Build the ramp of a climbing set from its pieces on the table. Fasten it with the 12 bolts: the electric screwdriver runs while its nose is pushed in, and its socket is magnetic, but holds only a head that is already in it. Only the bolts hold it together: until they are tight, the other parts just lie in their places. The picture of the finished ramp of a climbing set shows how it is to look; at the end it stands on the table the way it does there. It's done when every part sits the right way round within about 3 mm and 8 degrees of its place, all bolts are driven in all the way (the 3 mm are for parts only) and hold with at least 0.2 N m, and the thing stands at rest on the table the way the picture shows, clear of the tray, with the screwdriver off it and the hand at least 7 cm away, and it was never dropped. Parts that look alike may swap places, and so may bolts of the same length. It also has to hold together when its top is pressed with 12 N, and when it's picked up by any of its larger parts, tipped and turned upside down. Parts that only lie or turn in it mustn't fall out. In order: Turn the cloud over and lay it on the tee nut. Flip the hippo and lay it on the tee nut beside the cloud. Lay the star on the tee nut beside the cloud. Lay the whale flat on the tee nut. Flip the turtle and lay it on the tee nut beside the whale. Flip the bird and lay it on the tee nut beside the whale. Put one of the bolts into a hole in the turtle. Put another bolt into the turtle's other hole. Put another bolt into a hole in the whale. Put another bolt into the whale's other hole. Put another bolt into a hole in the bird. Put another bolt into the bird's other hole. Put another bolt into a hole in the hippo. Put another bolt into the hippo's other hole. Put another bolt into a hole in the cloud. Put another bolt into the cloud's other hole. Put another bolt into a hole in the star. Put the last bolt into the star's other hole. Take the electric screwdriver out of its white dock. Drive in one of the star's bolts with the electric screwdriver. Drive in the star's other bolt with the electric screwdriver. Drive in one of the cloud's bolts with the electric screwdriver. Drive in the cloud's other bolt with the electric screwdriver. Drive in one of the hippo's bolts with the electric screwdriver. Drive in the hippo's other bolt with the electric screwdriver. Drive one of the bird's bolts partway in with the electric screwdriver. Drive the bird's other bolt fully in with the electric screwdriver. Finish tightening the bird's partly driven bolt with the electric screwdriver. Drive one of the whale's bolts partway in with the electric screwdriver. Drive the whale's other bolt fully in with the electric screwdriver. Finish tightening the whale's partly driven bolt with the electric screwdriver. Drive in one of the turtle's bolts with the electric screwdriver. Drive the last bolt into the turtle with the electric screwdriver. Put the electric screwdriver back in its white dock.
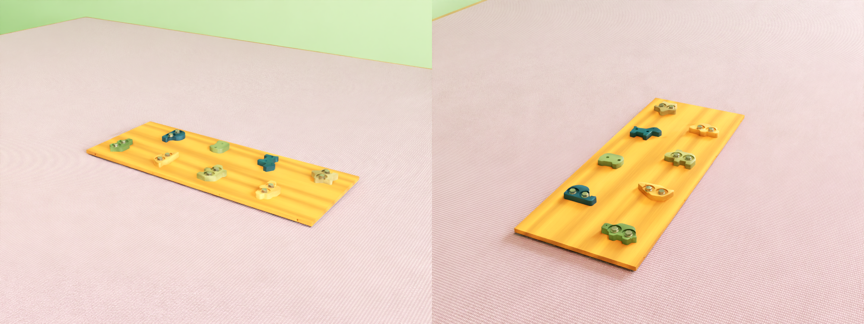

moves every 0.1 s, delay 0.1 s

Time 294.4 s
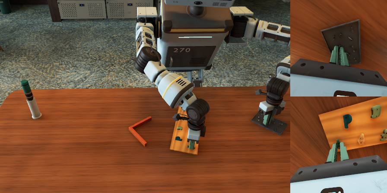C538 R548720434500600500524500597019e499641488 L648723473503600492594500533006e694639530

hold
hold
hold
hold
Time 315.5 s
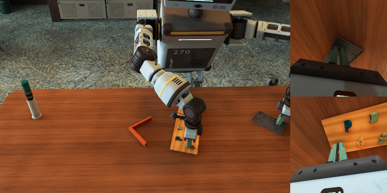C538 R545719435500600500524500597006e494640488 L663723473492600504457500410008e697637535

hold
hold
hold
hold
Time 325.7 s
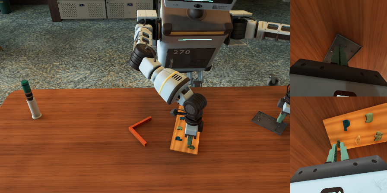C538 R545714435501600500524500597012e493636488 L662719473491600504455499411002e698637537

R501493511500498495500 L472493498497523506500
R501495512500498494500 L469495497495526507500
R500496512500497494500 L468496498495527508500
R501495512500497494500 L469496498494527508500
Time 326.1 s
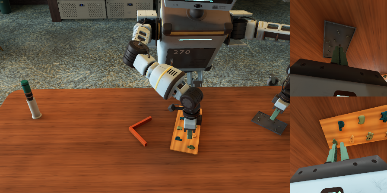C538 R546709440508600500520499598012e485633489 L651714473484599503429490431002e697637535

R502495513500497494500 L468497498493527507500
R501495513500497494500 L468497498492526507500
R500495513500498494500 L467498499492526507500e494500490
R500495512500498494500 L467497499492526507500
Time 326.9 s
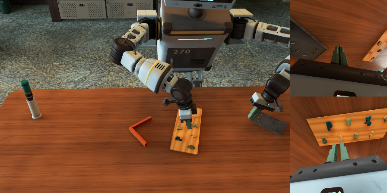C538 R547705451526597500511497599012e471632493 L622712472465593501407465508002e692639526

R502495512500498494500 L468497499488525507500e492503489
R502496512499498494500 L468497499487525507500
R501496513499497494500 L468496499487525507500
R501495513500497494500 L467497499486524507500
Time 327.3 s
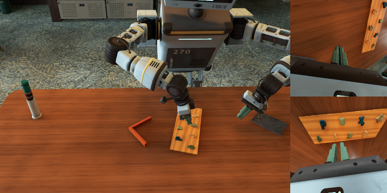C538 R547703456533594500508497600012e464632495 L610710471456590500419460543002e688641521

R501494513500498494500 L467497499485524506500
R501494513499498494500 L467496499485523506500
R501495513499497494500 L468495498485523507500e489505488
R501495513499497494500e488501506 L468495498484523507500
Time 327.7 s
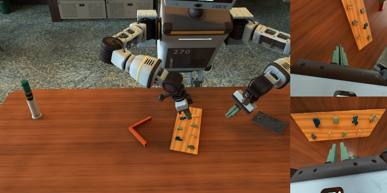C538 R548700462543590500504498600012e458633498 L594709471447585499449469580002e683644516

R502495512499498494500 L469495498483522506500
R502495511499498494500 L469496499483521506500
R505496510499498494500 L469497498484519506500e486506489
R509501508500498496500 L470499499488514505500
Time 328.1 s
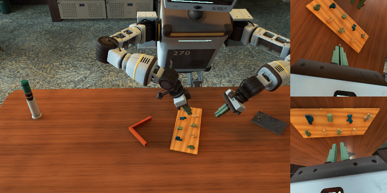C538 R549698467551586500500500600012e453634501 L580707470438579499482488598002e678648511

R515503505500499498500 L473498499492509503500
R519506503 L477500499496504501500
R518506502 L482499499
R513505501 L487499499500500500500
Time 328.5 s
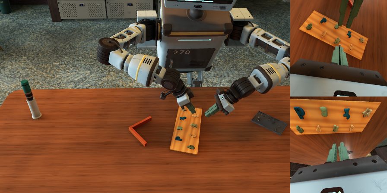C538 R554699470554584501498500600012e456635499 L569706470434576499498500600002e671650506

R508502500 L492500499
R504501500500500499500
hold
hold
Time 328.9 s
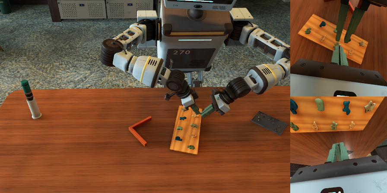C538 R559700470554584501498500600012e459636497 L564706470434576498498500600002e668650504

hold
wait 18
R502503499
R503506499
R504508500
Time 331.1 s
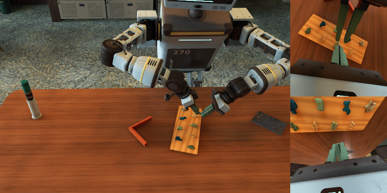C538 R559701470555584501498500600012e459636497 L564706470434576498498500600002e668650504

R504507500500500499500
R504505500
R502503500
R501502500
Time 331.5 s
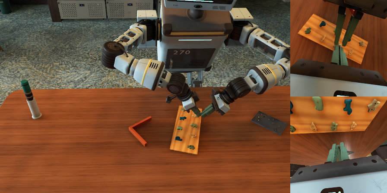C538 R561704470555583501498500600012e461638496 L564706470434576498498500600002e668650504

hold
hold
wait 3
R500500500500500500488
hold
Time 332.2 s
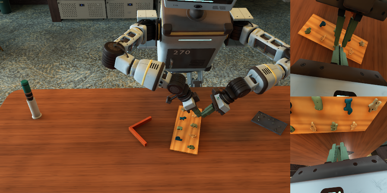C538 R561704470555583501498500600012e461639496 L564706470434576498498500600002e668650504

hold
hold
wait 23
L500500500500500500514
L500500500500500500508
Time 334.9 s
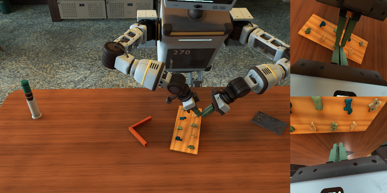C538 R561704470555583501498500600006e461639496 L564706470434576498498500600002e668650504

hold
hold
R500499500
R499498500 L501500501
R497496500 L505500501
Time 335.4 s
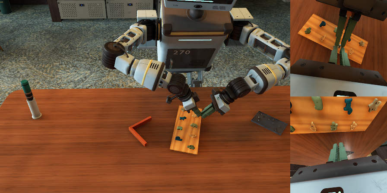C538 R561704470555583501498500600006e461639496 L564706470434576498498500600010e668650504

R494492500500500501500 L511500500
R488491495501501504500 L518500500502498500500
R481494489502503509500 L523500501505494499500
R474500481503506515500 L525501500509489497500
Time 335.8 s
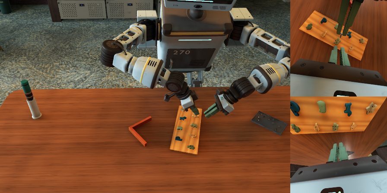C538 R558701469553585501499500600006e459637497 L569706470435576498497499600010e672650506

R469507474503508521500e517480495 L525502500514484496500e511489508
R466511471503510524500 L525502501516480495500
R465511471502511525500 L526501502517478495500
R469513474501510523500 L526502502517478495500
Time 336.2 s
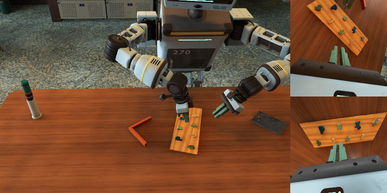C538 R545703459528596501511496599006e465630495 L580707470439579498473482595010e677646510

R477516479500508518500 L526501501516477495500
R486517487499505512500 L526501501515477495500
R494515494499502506500 L526500501515477495500
R499510499 L525501502515477494500
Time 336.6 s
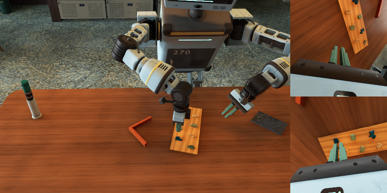C538 R534711450500600500524500597006e474629492 L593707471447585498438462569010e682643515

L525501502514476494500e507489508
L525502502514475495500
L525502501513475495500
R500500500 L525502501512475494500
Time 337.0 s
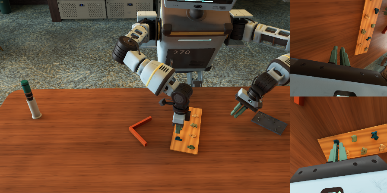C538 R534712450500600500524500597006e475630492 L604708471454589499416457533010e686639519

L525501502512475494500
L525501502512475495500
L526501501511474495500e506493509
L525501501510474494500
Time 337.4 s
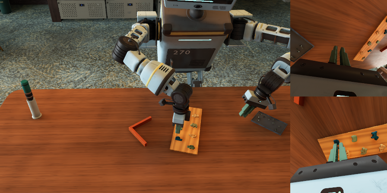C538 R534712450500600500524500597006e475630492 L615708472462593499408462491010e689637523

L525502502510474494500
L526503503510474495500
L527502501509474495500
L526502501508474494500
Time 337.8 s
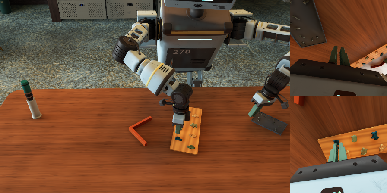C538 R534713450500600500524500597006e475630492 L626709473470595499417474450010e692635527

L526502502507473494500e505495508
L526501502507473494500
L525499501506473495500
L525500501506472495500
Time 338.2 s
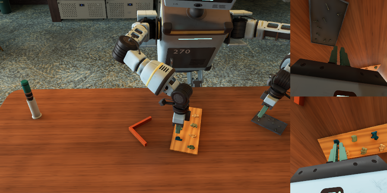C538 R534712450500600500524500597006e475629492 L637710473479598500442487419010e694634531

L525500501505472494500
L525501501505474494500
L525503501504475495500e503497506
L521508501503479495500
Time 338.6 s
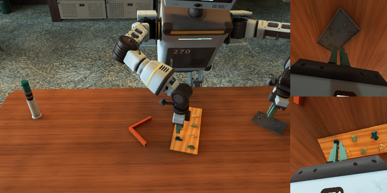C538 R534712450500600500524500597006e475630492 L648710473487599500479497402010e697634535

L515514501502484496500
L508518501501491498500
L503514500
L501509500
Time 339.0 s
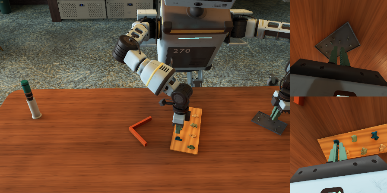C538 R534713450500600500524500597006e476629492 L654716474491600500499500400010e697634535

L500503500500500500500
hold
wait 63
L500501500
R500502498 L499503500
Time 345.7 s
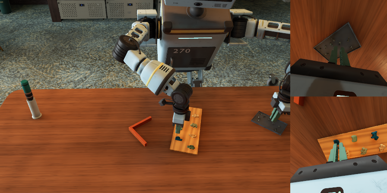C538 R534712450500600500524500597006e475629492 L654717474491600500499500400010e697635535

R501505496 L499506500500499500500
R502508494 L499509500500498500500
R502510492 L499511500
R501510494 L499510500500499500500
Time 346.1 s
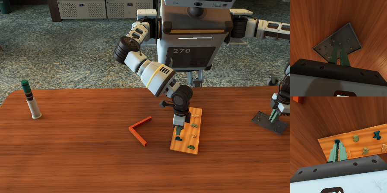C538 R534714448500600500524500597006e477631491 L654720474491600500501500400010e697636534

R500509498 L499507500
R500507500 L500504500
R500504500 L500502499
R500502500
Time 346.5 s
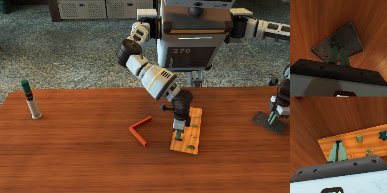C538 R535718447500600500524500597006e478633491 L653723474491600500502500400010e696637533

R500502500 L500500500
hold
hold
hold
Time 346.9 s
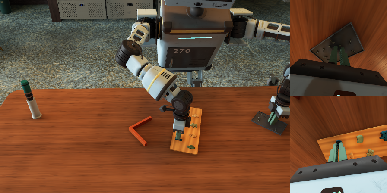C538 R535719447500600500524500597006e478634491 L653723474491600500502500400010e696637533

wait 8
R500500500
R500499500
hold
R501499499
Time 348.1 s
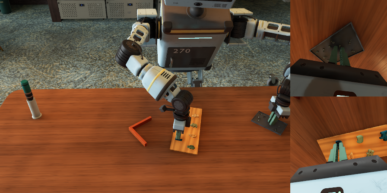C538 R535719447500600500524500597006e478634491 L654723474491600500502500400010e696637533

R501500499
R500501500
R500502500
hold
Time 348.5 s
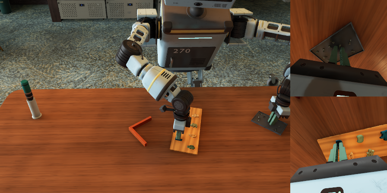C538 R535719447500600500524500597006e479634490 L654723474491600500502500400010e696637533

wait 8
R500501500
hold
R500502499
R500503499
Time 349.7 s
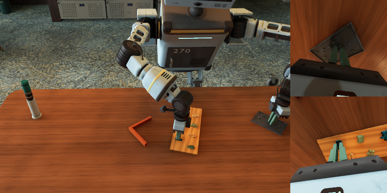C538 R535719446500600500524500597006e479634490 L654723474491600500502500400010e696637533

hold
R499502500
hold
hold
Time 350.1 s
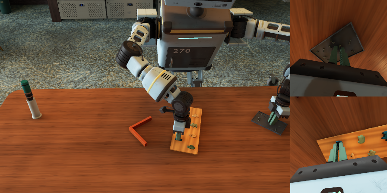C538 R535720446500600500524500597006e479635490 L654723474491600500502500400010e696637533

hold
hold
hold
hold
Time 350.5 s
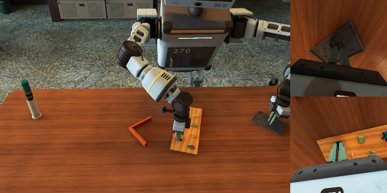C538 R535720446500600500524500597006e479635490 L654723474491600500502500400010e696637533

R500500500500500500514 L500500500500500500497
R500500500500500500506
hold
L500500500500500500497
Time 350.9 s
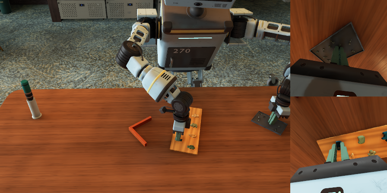C538 R535720446500600500524500597012e479635490 L653723474491600500502500400003e696637533

hold
hold
hold
hold
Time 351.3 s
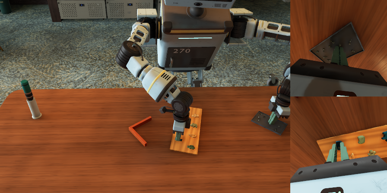C538 R535720446500600500524500597012e479635490 L654723474491600500502500400002e696637533

L500500500500500500507
R500498500
R500496500
R500495500
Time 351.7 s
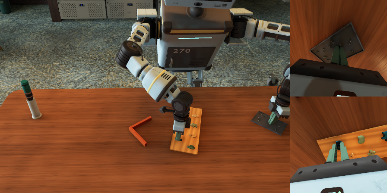C538 R535720446500600500524500597012e479635490 L653723474491600500502500400002e696637533

R500495500
hold
R500499500
hold
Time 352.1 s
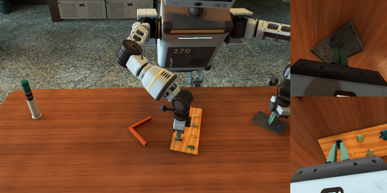C538 R535718446500600500524500597012e478634491 L654723474491600500502500400002e696637533

hold
hold
hold
hold
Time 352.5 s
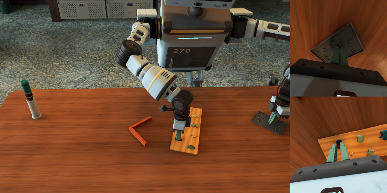C538 R535718446500600500524500597012e478634491 L654723474491600500502500400002e696637533

hold
hold
L500500500500500500490
R500496501 L500497500
R500491501 L501493500
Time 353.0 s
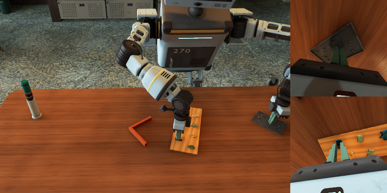C538 R535718446500600500524500597012e478634491 L654723474491600500502500400002e696637533

R500486501 L498487500500502500500
R501484502500499499500 L495484500499506501500
R502486504500499497500 L489485500499512502500
R503491506500498496500 L482489499498519504500
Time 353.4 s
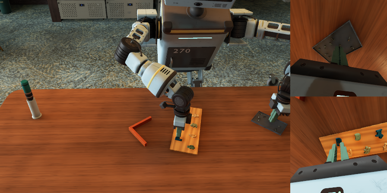C538 R535714447500600500524500597012e477631491 L653719473491600500499500400002e697636535

R504494507500498495500 L477493498497524505500
R504496507500498495500 L476497499496527505500e496498492
R504496507500498495500e492498503 L475498498495527506500
R504496507501498495500 L475498498494527506500e495501492
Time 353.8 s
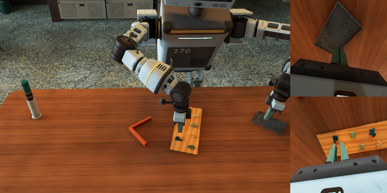C538 R537710450508600499520499598012e473630492 L644715473484599500465494407002e695635532

R506495507500497494500 L475497497494527506500
R504500509500497495500 L476500500494528505500
R504493506499498495500 L475495498492528506500
R504495507500498495500 L474498500492527506500
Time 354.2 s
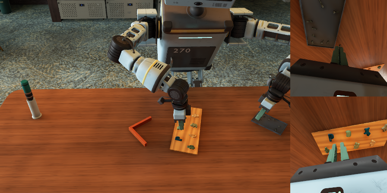C538 R539708453515599500516498599012e469630494 L633714472475597499431482430002e693636529

R504495507500498495500 L475498499492526505500
R505496507500498495500 L475498498491527505500e494501491
R504496507500498494500 L475497499490526506500
R504496508500497494500 L475496500490526506500
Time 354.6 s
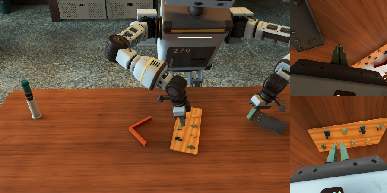C538 R540706456523597500513497599012e465630495 L622713472467595499411469466002e691637525

R504496508500497495500 L475496500489526505500
R504496508500498495500e494498503 L475497498489526505500
R504495507500498495500 L475497498488526505500
R504495507499498495500 L475496498488525506500
